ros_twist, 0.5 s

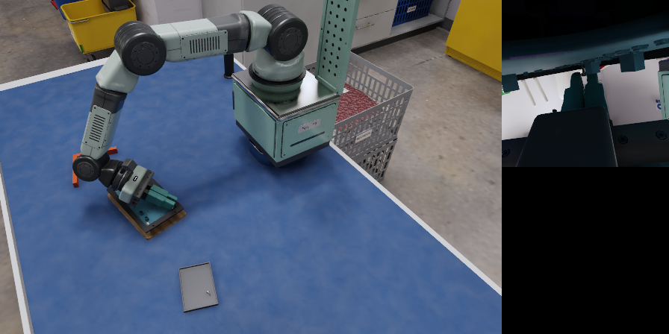R 405 85 811, -65 62 -44, -69 -72 0, 6. Camera 574 795 1602, -37 -62 -69, -86 51 0

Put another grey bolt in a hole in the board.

twist: {linear: {x: -0.002, y: -0.001, z: -0.007}, angular: {x: 0.00, y: 0.00, z: 0.00}}
gripper: {position: 0.003}
